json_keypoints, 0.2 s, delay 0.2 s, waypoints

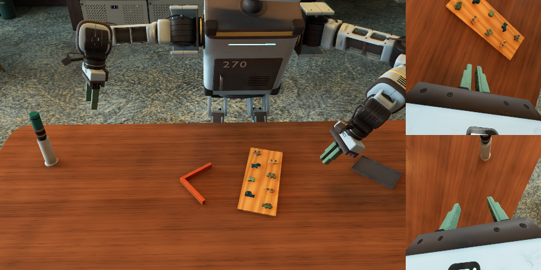R 356 -558 246, 23 -21 -95, -88 -47 -10, 62. L 513 220 113, 0 -50 -87, -99 -15 8, 10. Base. Camera 1349 -199 893, -78 1 -63, 2 100 0
{"right": {"points": [328.9, -532.7, 360.3, 391.9, -538.7, 250.4, 320.1, -577.2, 241.9]}, "left": {"points": [512.6, 279.9, 216.8, 498.3, 217.7, 114.1, 527.5, 222.1, 111.6]}, "base": [0.0, 0.0, 0.000]}

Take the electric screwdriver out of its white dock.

{"right": {"points": [321.7, -650.5, 395.6, 385.5, -662.3, 286.7, 321.5, -713.5, 285.6]}, "left": {"points": [512.0, 279.8, 218.1, 497.9, 217.5, 115.5, 527.3, 222.0, 113.0]}, "base": [0.0, 0.5, 0.000]}
